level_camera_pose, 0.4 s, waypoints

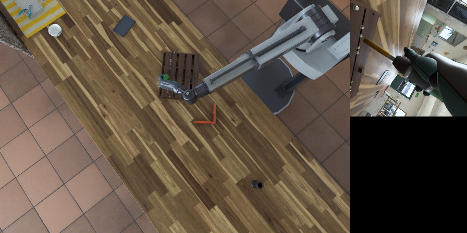R -81 1256 517, -17 26 95, -97 13 -21, 0, tips 64 97 78, 21 44 88, 5 35 82, -11 34 78, -28 42 74. Base. Camera 1434, -2 98 21, 100 2 0
R480814379483526595403513479000t500500500i500500500m500500500r500500500l500500500 B500500500

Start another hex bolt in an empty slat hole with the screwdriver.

R479815379483527595403512479000t501499501i500498495m500499493r500499494l500500499
